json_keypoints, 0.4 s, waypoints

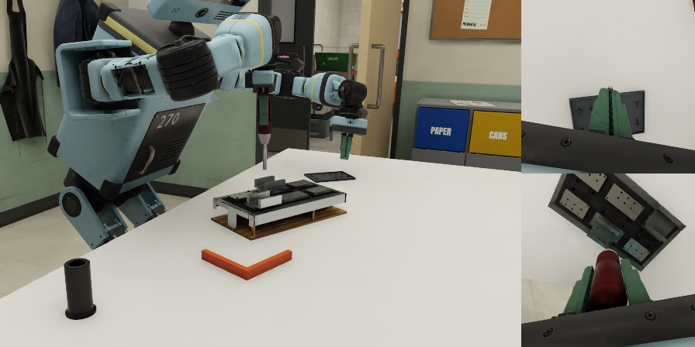R 400 -63 253, -1 10 -100, 34 -94 -9, 34. L 518 339 90, 0 -26 -97, -90 -43 11, 2. Base. Camera 850 -1163 422, -37 89 -25, 92 39 2
{"right": {"points": [401.0, -74.4, 372.6, 391.4, -37.8, 255.6, 409.4, -88.1, 250.6]}, "left": {"points": [518.6, 370.3, 206.1, 508.7, 334.5, 91.5, 528.3, 343.8, 89.0]}, "base": [0.0, 0.0, 0.000]}

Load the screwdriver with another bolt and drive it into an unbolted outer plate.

{"right": {"points": [496.4, -12.0, 401.7, 492.9, 44.3, 295.3, 499.8, 26.6, 287.6]}, "left": {"points": [567.5, 368.9, 247.4, 557.8, 303.6, 146.7, 577.6, 305.7, 145.4]}, "base": [0.0, 0.1, 0.000]}
